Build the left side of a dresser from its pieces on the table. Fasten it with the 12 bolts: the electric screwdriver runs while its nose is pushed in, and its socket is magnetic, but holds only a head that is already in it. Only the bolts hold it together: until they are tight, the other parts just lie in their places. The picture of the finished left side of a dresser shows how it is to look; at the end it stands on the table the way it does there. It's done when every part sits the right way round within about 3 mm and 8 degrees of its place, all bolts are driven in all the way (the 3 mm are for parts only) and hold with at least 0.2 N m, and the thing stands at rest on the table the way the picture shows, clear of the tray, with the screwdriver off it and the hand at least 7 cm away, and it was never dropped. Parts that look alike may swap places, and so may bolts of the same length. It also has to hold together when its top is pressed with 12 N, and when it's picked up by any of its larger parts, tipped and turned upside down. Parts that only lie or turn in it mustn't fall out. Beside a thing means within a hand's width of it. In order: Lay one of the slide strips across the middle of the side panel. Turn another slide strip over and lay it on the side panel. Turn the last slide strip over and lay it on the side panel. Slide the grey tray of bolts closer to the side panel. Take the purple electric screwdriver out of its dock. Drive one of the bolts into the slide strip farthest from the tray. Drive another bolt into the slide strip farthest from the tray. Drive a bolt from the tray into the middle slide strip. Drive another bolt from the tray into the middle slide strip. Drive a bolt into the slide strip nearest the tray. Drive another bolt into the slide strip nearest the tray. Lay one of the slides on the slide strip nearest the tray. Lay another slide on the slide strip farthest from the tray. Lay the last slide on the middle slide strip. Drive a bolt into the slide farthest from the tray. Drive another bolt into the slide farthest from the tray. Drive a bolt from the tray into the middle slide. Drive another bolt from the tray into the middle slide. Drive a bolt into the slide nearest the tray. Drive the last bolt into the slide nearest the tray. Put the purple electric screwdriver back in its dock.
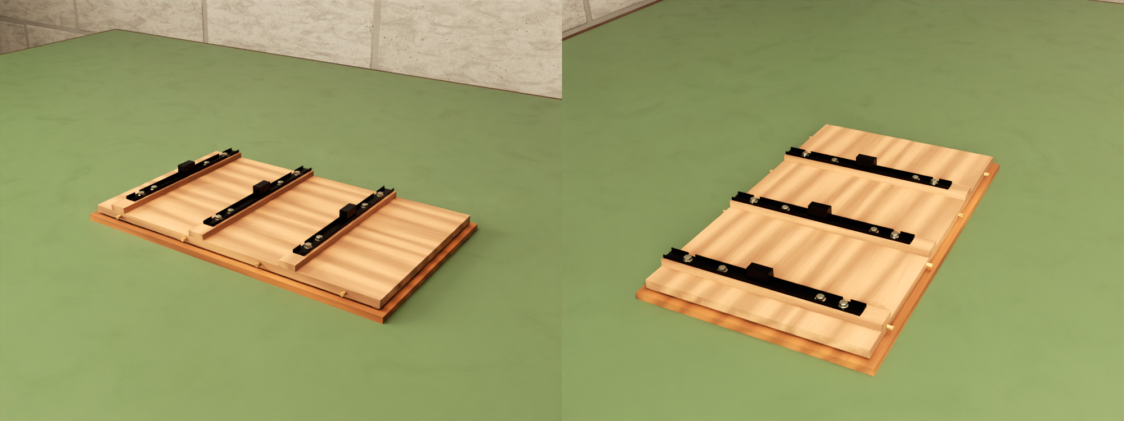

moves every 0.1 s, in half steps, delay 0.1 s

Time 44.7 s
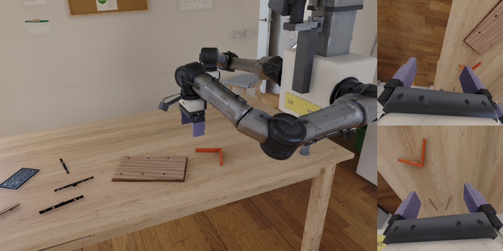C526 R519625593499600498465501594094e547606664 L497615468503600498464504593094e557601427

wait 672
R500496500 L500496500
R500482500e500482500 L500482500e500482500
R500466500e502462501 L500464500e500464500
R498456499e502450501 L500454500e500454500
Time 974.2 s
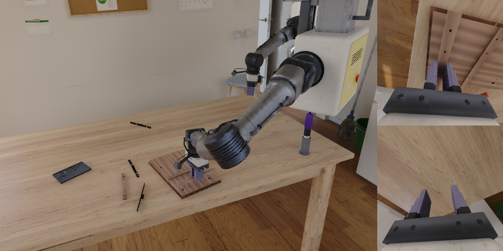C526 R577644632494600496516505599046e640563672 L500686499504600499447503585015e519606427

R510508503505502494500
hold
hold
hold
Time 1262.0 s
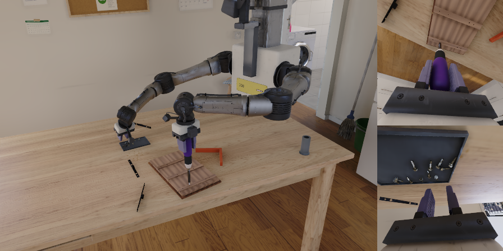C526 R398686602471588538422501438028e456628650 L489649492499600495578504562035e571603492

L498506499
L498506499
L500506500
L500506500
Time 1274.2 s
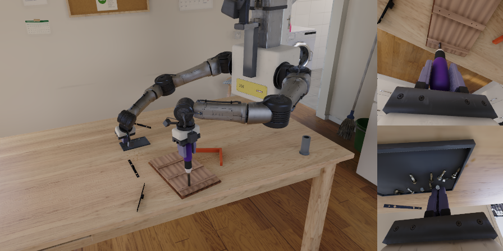C526 R399691603473588540417501444002e457630648 L489654492499600495578504562035e571610492

R500478503
R500470503
R500466500
R500474500
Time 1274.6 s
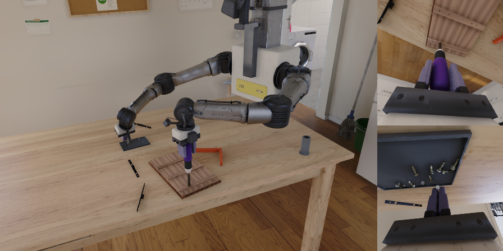C526 R399686603473588540417500444002e456627650 L489654492499600495578504562035e571610492

hold
hold
hold
hold
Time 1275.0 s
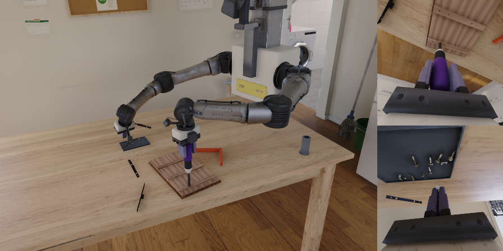C526 R399684603473588540417500444002e455627651 L489654492499600495578504562035e571610492

hold
hold
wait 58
R503496500 L500508500
R505490496497500500500 L500504500
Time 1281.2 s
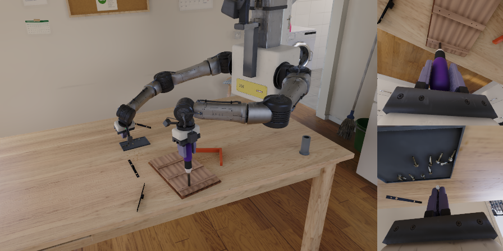C526 R399684603473588540417501444002e455627651 L489654492499600495578504562035e570610492

R513486493488498499500 L500502500
R521486489481498498500 L500500500
R528488484473498499500 L502500501
R536488477467496497500 L502500504496500502500
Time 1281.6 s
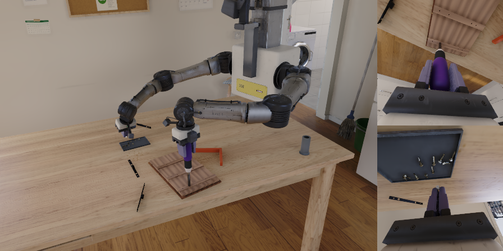C526 R402681601473591531418495443002e454626657 L488653492499600495578503562035e570610492

R541490476462496496500 L505502509492500504500
R544492476461496495500 L509502517487500507500
R544492476461496495500 L514504524481500508500
R544492473462496496500 L515506529477500510500
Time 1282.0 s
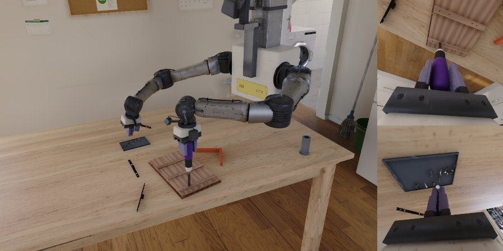C526 R411679596475597504419481444002e454628669 L490653495495599488578511562035e574609491

R543492470461496498500e504508546 L517508531476500512500
R546492470460496496500 L517510531477500510500
R544490473461496495500 L515510527480500510500
R542488475461496495500 L513508523484500508500
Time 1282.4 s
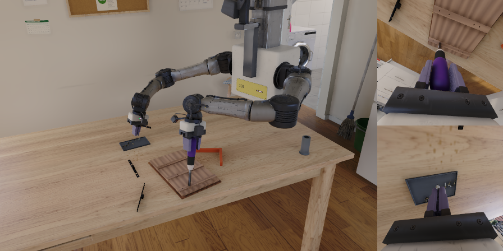C526 R421678590478594475420468449002e455630679 L493654501487595471576529558035e577609489

R542488475461494498500 L511504516489500504500
R543488478461494498500 L507498511494500501500
R541486476461496495500 L504486505498500499500
R542484475461496495500 L502474504
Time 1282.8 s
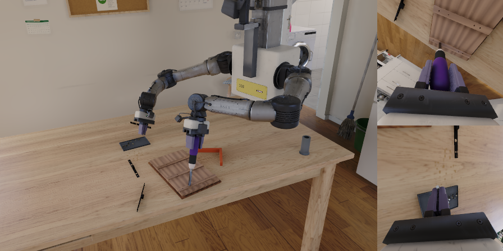C526 R430675585481584449421456457002e458634687 L495654504484592464575535555035e577609489

R541484474461496498500 L499466504
R542484475461496498500 L498466503
R543484478461496495500 L497472500
R544484479460494496500 L498480499
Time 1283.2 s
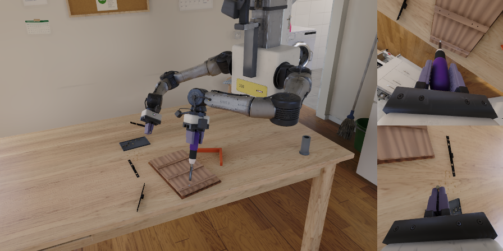C526 R439672579485566427421447469002e461639693 L495648505484592464575535556035e577606489

R546486477461494498500 L498490499
R546486477461496498500
R544486476461496495500
R546486477461496495500
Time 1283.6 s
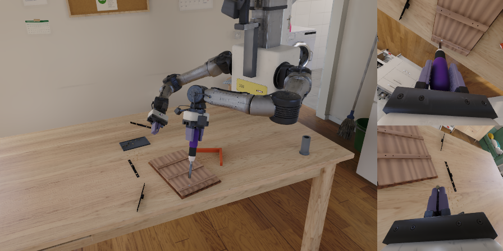C526 R448669574489542410420442483002e466647696 L495646505484592464575535555035e577605489

R544484479461496498500
R544482479461496498500
R543482478461496498500
R540482478461496498506
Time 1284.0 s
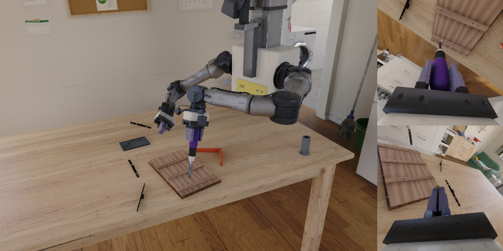C526 R458666569493515401419441497002e473660695 L495646505484592464575535555035e577605489

R538484481464496497500
R533488487470496497500
R522492492480498497500
R512494494487500497500
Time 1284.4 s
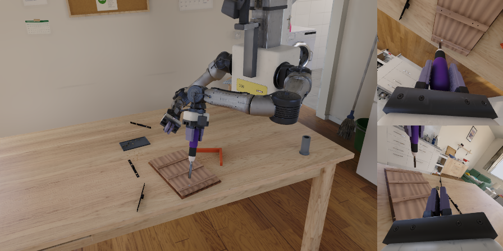C526 R466663565495491400418444509006e480670692 L495646505484592464575535555035e577605489

R506498495493500499500
hold
R500500500
hold
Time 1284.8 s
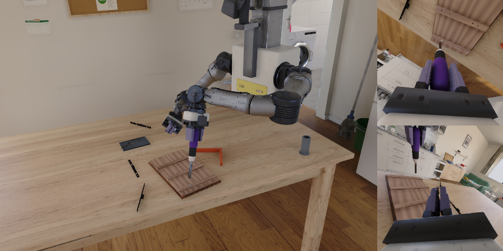C526 R467662564495487401417445511006e482672691 L495646505484592464575535555035e577605489

hold
hold
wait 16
R500500500500500500494 L499496502
R500500500501500496500 L497488508501500498500
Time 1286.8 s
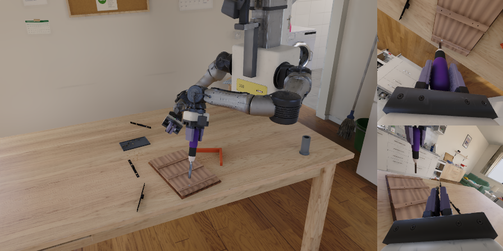C526 R467662565495487401417445511006e482671691 L495646505484592464575535555035e577605489

R501498498500498490500 L492478519504502498500e484484508
R503498500502498481500e500500500 L482466536508502493500
R503500500502498474500 L472454552512502491500e455474526
R504504501505498468500 L467442565516502489500
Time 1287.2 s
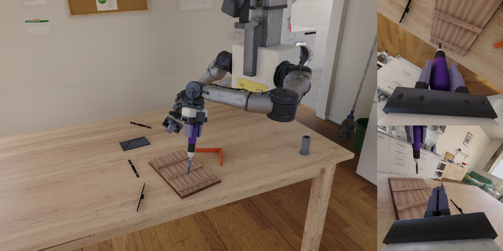C526 R468662564495489401412453510002e482672691 L492641511487594468577530556035e571602492

R506502499505498464500 L467430568516502489500
R506504499505498461500e511514499 L466430570516502489500e444460543
R506502502504498462500 L464428569516500492500e450442548
R506502502504496465500 L466428570515498494500
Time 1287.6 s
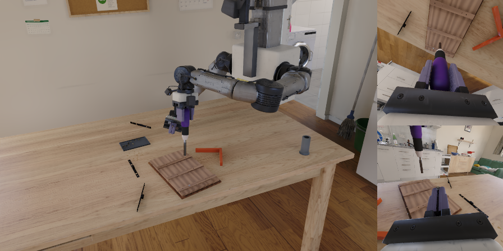C526 R469663565494493400403479507002e484674691 L485628526494598480580516558035e559592502

R504502501505496468500 L469426572515498494500e458440551
R502500501504498475500e510504497 L468432574514498495500e461438553
R503500500502500484500 L468440574511496499500
R504500498501500493500 L471462573510496500500
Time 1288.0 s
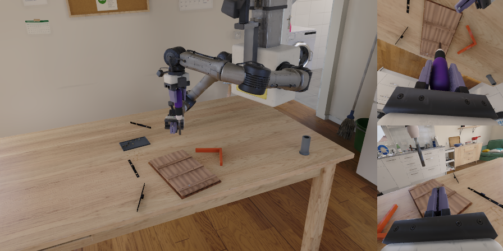C526 R470663565495498400400499505002e486675691 L478613542499600491579507561035e550581513

R501500498500500497500 L472478572507498501500
L474496566e468494544
R500500500 L479508560
L485510549
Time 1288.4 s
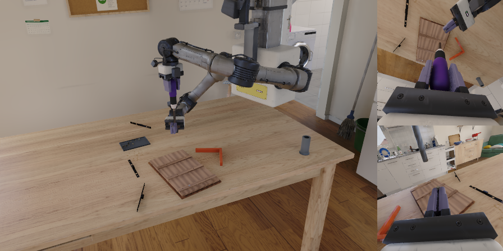C526 R471663565495498400400502505002e486676690 L472610557499600495578504562035e543580523

L488508539
L492504524
L496502512
R500500500
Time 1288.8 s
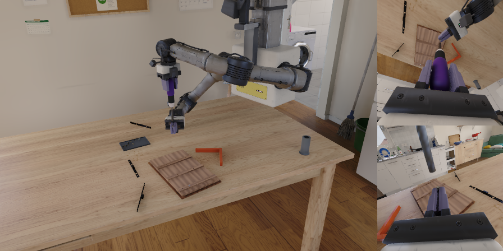C526 R471663565495498400400502505002e486676690 L470612564499600495578504562035e540581527

hold
hold
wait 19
L499502502
L498508503
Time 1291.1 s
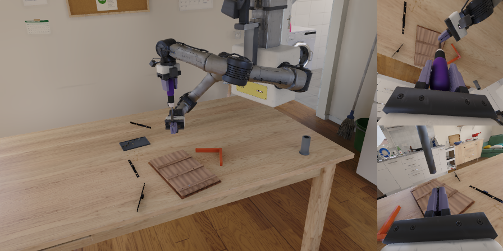C526 R471663565495498400400502505002e486676690 L470612564499600495578504562035e540581527

L499514502
L498518499
L500518497
L500516497
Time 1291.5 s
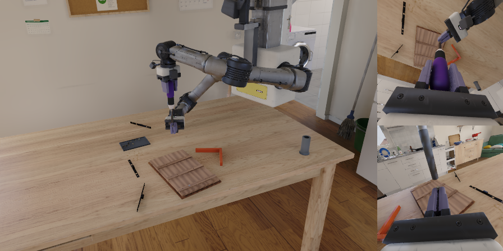C526 R471663565495498400400502505002e486676690 L470616564499600495578504562035e539583526

L498512499
L498510499e501500498
L500508500
L500508500
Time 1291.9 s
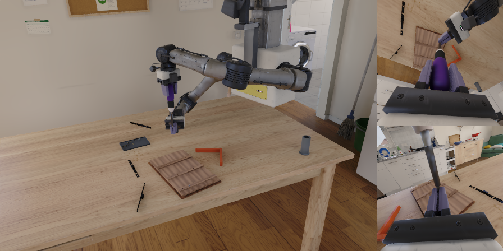C526 R471663565495498400400502505002e486675690 L470619564499600495578504562035e540584525

L499508502
L499508502
L500510500
L500512500
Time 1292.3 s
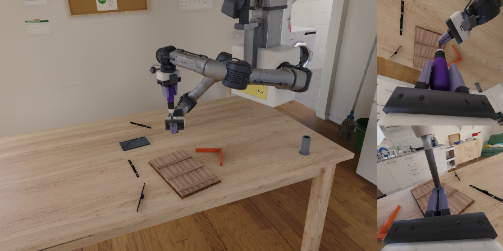C526 R471664565495498400400502505002e486675690 L470620564499600495578504562035e539585525

hold
L500508500
hold
hold
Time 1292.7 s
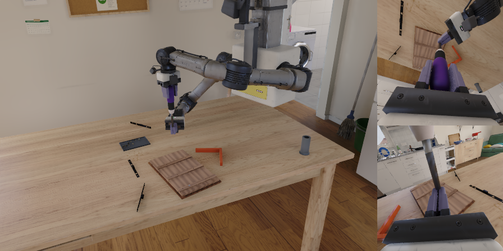C526 R471664565495498400400502505001e486676690 L470621564499600495578504562035e539585525

L502502501
L502496501
L502496501
hold
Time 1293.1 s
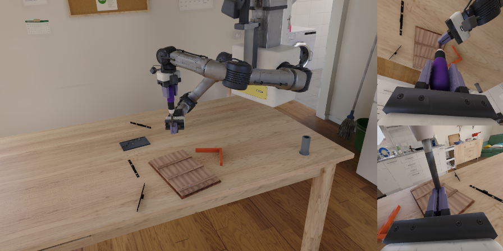C526 R471663565495498400400502505002e486676690 L470620564499600495578504562035e540585525

hold
hold
hold
hold
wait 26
